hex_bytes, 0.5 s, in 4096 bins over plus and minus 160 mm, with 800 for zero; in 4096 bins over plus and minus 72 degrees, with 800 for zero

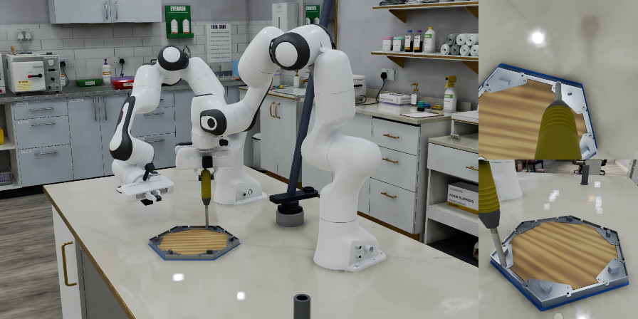R -306 602 1951, 62 26 -74, -77 0 -64, 2. L -125 509 1892, -1 100 3, 98 0 22, 34. Camera 707, 0 23 97, 100 2 0

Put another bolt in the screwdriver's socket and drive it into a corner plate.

800800800800800800FFE800800800800800800A94
